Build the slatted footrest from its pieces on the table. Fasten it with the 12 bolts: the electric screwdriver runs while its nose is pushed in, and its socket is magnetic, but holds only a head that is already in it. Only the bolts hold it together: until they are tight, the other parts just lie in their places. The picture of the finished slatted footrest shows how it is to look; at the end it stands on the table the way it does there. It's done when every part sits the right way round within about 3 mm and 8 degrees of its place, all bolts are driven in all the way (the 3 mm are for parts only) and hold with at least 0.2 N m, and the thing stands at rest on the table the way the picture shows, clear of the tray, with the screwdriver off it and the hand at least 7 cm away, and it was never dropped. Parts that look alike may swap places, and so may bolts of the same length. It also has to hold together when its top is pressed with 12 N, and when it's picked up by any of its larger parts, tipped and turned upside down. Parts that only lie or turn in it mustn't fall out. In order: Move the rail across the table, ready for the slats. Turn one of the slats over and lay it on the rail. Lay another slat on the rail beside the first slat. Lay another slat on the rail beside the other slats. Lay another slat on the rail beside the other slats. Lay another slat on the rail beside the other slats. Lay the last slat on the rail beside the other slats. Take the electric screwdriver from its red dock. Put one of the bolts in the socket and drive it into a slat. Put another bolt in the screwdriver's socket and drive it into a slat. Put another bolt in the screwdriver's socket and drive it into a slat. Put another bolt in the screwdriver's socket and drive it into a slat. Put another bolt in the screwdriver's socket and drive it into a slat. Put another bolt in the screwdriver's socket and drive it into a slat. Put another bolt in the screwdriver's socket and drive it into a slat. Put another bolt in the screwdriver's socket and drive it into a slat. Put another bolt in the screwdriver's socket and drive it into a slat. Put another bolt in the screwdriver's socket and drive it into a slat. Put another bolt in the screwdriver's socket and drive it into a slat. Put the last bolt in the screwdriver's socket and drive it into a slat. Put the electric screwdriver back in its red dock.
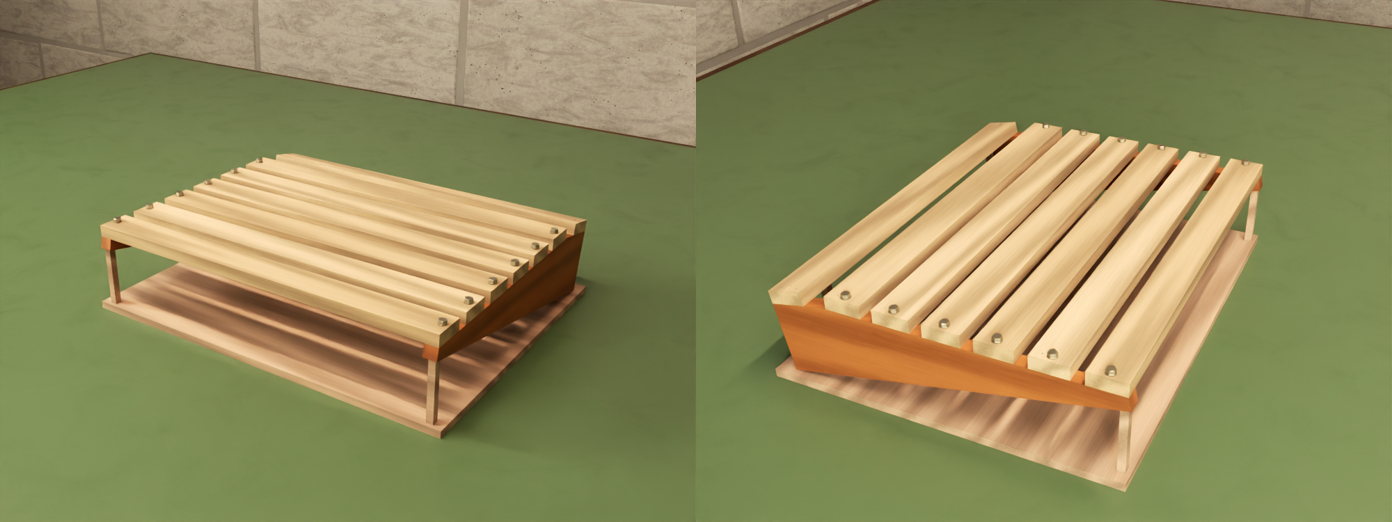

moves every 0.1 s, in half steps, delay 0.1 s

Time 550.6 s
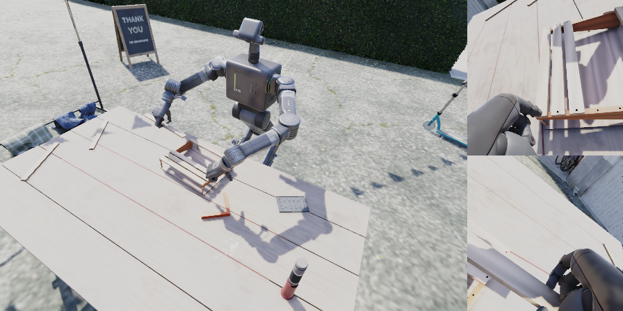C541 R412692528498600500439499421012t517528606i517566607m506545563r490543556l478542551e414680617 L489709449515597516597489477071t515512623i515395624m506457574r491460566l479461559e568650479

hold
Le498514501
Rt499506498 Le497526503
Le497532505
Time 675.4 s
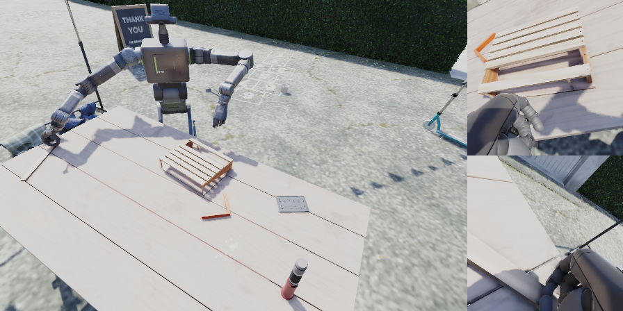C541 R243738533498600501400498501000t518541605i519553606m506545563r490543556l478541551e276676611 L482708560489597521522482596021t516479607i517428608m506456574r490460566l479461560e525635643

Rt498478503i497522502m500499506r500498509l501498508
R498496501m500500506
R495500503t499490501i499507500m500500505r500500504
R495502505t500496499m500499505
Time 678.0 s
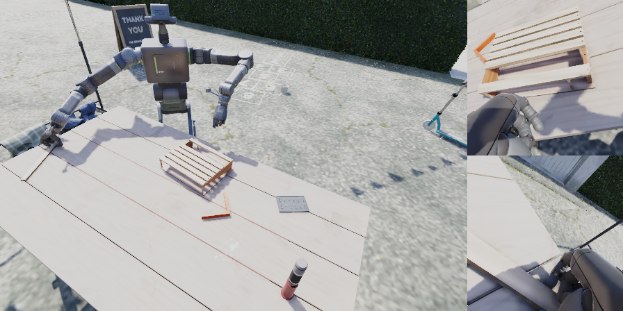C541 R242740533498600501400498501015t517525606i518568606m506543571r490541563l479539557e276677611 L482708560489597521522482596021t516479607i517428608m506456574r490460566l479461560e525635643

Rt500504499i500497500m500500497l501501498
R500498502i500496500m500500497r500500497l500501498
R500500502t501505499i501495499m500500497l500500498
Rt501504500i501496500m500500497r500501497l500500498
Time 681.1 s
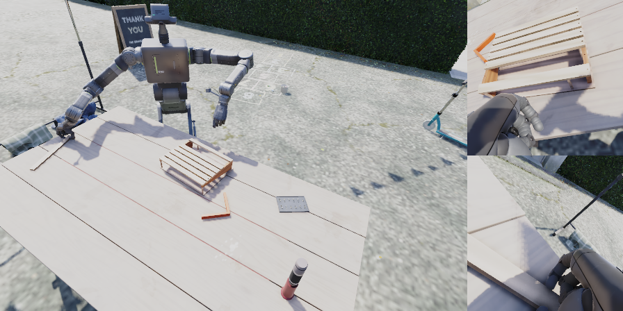C541 R255739554498600501402498521012t517528606i518566607m506545563r490543556l478542551e276689628 L482708560489597521522482596021t516479607i517428608m506456574r490460566l479461560e525635643

R511500513500504500500t500503499i500497499
R507500506t501500500i500499500
Rt500499500i500501500
R502494500t500498500i500502500
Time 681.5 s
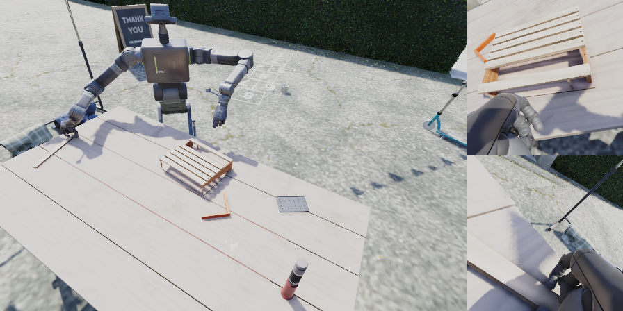C541 R257739556498600501403498524012t517528606i518566607m506545563r490543556l478542551e276690629 L482708560489597521522482596021t516479607i517428608m506456574r490460566l479461560e525635643

R500480500t500499500i500501500
R500458498t500499500i500501500
R500440498t499494500i499505500m500499504r500498502l500499502e483476494
R502428499t498491500i499508500m500499506r500497504l500499503
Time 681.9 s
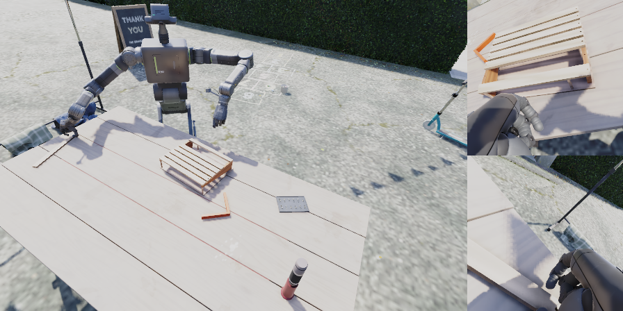C541 R257734556498600501403498524015t517527606i518568607m506545563r490543556l478542551e275687628 L482708560489597521522482596021t516479607i517428608m506456574r490460566l479461560e525635643

R500430500r500498506l501497504
R500446500t499495500i499504500m500500506l501499505
R502468500t500498500m500500505r500500503l500500503
Rm500499505r500500502l500500503
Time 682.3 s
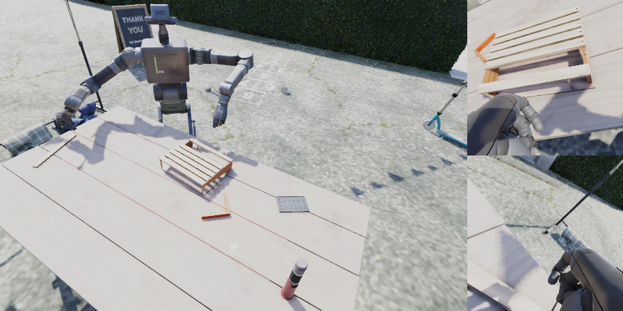C541 R257723556498600501403498524027t515518606i517575607m506544569r490540562l479539556e272684627 L482708560489597521522482596021t516479607i517428608m506456574r490460566l479461560e525635643

Rr500500502
Rr500500502l500500502
Rr500500502
Rr500500502l500500501
hold
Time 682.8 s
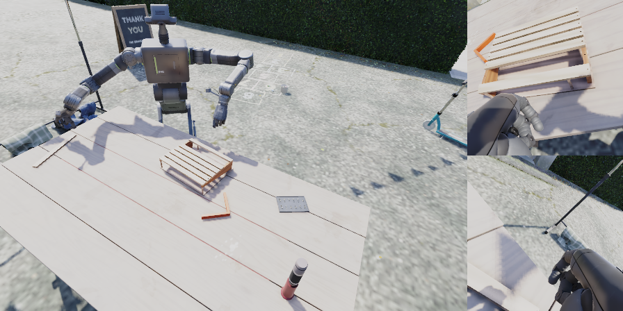C541 R258722556498600502403498524027t516518606i516576607m506543574r490540566l478539560e272683627 L482708560489597521522482596021t516479607i517428608m506456574r490460566l479461560e525635643

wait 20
R500494502
R500484502
R500468502e493482496
R500446500e477452494
R500428500e461418492
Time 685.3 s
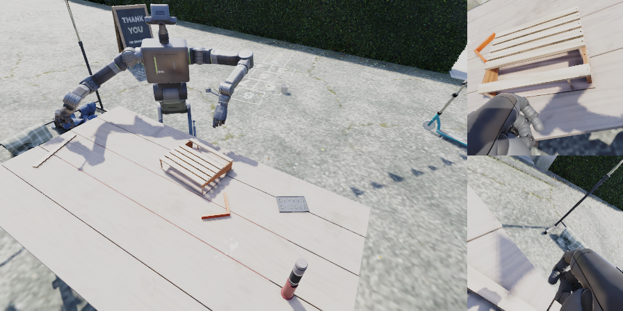C541 R257718556498600501403498524027t516518606i516576607m506543574r490540566l478539560e270679627 L482708560489597521522482596021t516479607i517428608m506456574r490460566l479461560e525635643

R500420502e458402494
R499422504e466406496
R499436504e478428497
R501460502e488456497
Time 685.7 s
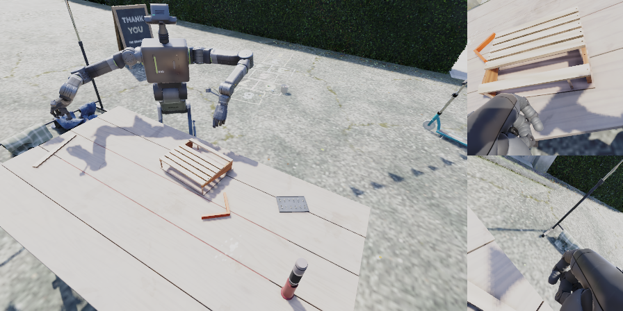C541 R257705556497600501403497524027t516518606i516576607m506543574r490540566l478539560e264665626 L482708560489597521522482596021t516479607i517428608m506456574r490460566l479461560e525635643

R502480500
hold
hold
hold
hold
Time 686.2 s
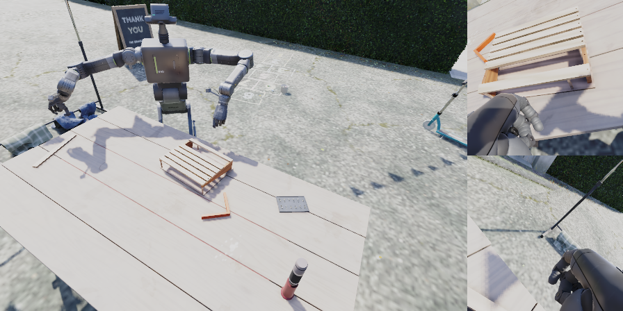C541 R257700556498600502403498524027t516518606i516576607m506543574r490540566l478539560e263659626 L482708560489597521522482596021t516479607i517428608m506456574r490460566l479461560e525635643

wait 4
R500498498
R501498488498500501500
R501498471496498501500e507506481
R502498449491494502500
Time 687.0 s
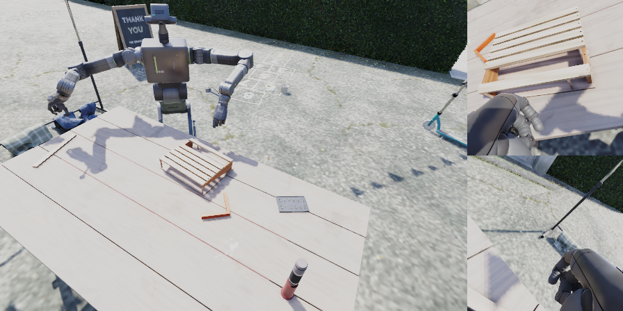C541 R257700553498600500403498524027t516518606i516576607m506543574r490540566l478539560e264661624 L482708560489597521522482596021t516479607i517428608m506456574r490460566l479461560e525635643

R502498428487492503500
R502500410483492504500
R501500399482490506500
R502500395482490506500e543522436
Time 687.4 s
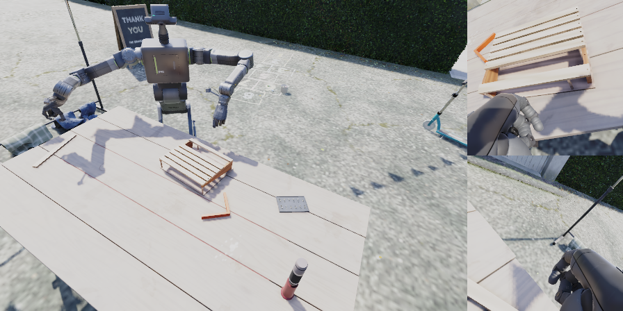C541 R257700536496599490402498519027t516518606i516576607m506543574r490540566l478539560e270667613 L482708560489597521522482596021t516479607i517428608m506456574r490460566l479461560e525635643

R501498397480490505500
R503498406482490506500
R503500422484492504500
R501498445489494503500
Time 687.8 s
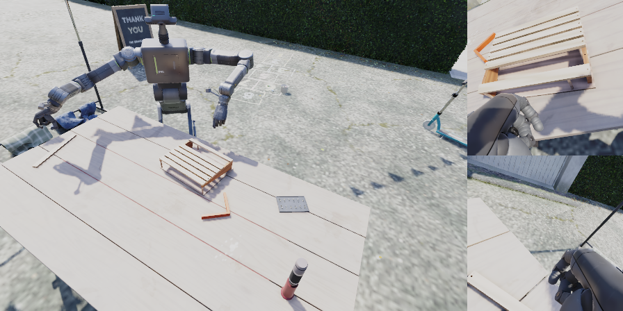C541 R257700517494598480401497512027t516518606i516576607m506543574r490540566l478539560e279670602 L482708560489597521522482596021t516479607i517428608m506456574r490460566l479461560e525635643

R500498467491496504500
hold
R499498498
hold
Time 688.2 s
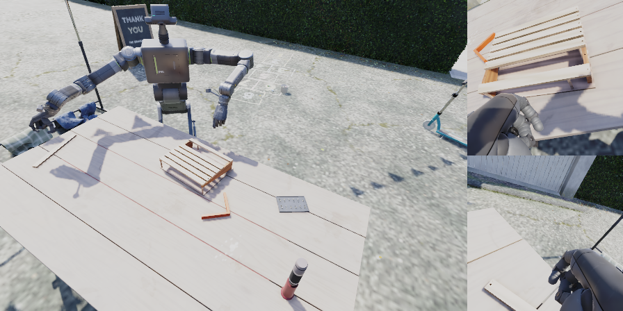C541 R257700512493597476401495511027t516518606i516576607m506543574r490540566l478539560e281670599 L482708560489597521522482596021t516479607i517428608m506456574r490460566l479461560e525635643

hold
R501498502
hold
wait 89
R499506506502502499500
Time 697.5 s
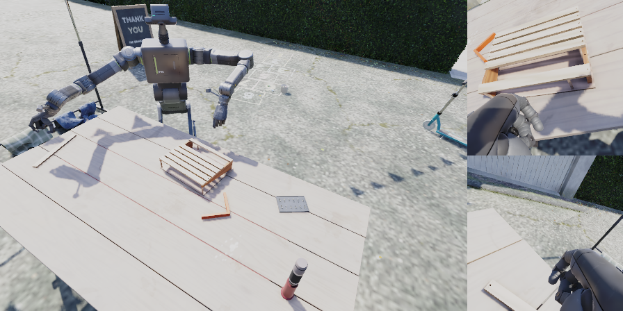C541 R257700512493597476401495511027t516518606i516576607m506543574r490540566l478539560e281670599 L482708560489597521522482596021t516479607i517428608m506456574r490460566l479461560e525635643

R495516511505504497500
R491534520509506496500
R486550530513508497500
R484568537519510497500
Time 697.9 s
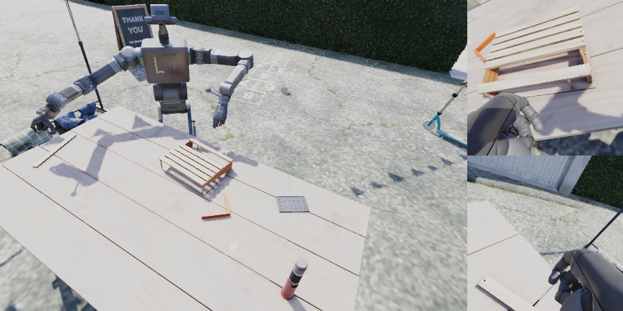C541 R255707516494598482401497514027t516518606i516576607m506543574r490540566l478539560e281672600 L482708560489597521522482596021t516479607i517428608m506456574r490460566l479461560e525635643

R482576539522510495500
R482582539522510495500
R481578534518510494500
R485570527514508495500
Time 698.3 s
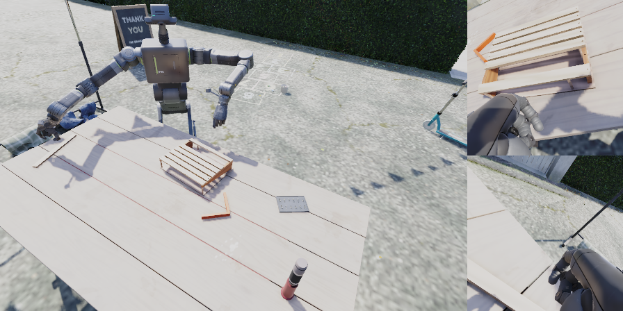C541 R252723523497600497402498521027t516518606i516576607m506543574r490540566l478539560e283676600 L482708560489597521522482596021t516479607i517428608m506456574r490460566l479461560e525635643

R489560518511506499500
R493550511
R499542506502502500500
R499534504
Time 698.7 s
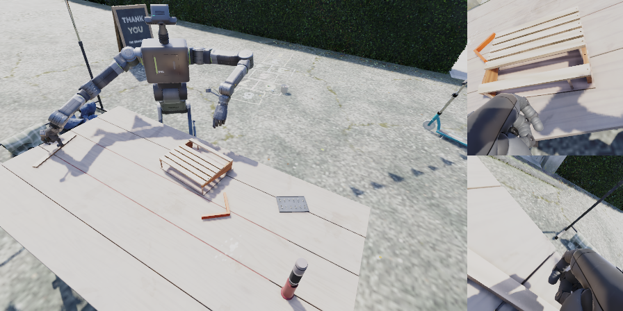C541 R250734526498600502403497523027t516518606i516576607m506543574r490540566l478539560e286678598 L482708560489597521522482596021t516479607i517428608m506456574r490460566l479461560e525635643

R501530502
R501520502
R502512500
hold
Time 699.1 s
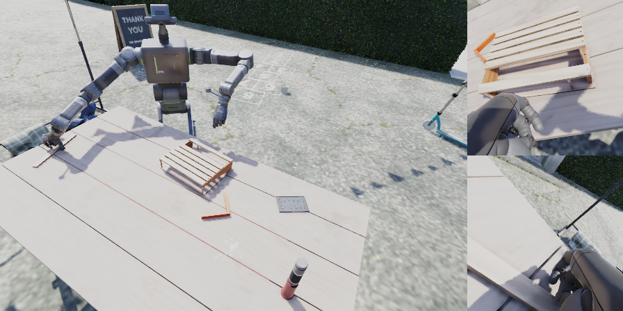C541 R250739526498600502403498524027t516518606i516576607m506543574r490540566l478539560e288680598 L482708560489597521522482596021t516479607i517428608m506456574r490460566l479461560e525635643

hold
hold
hold
R500498502
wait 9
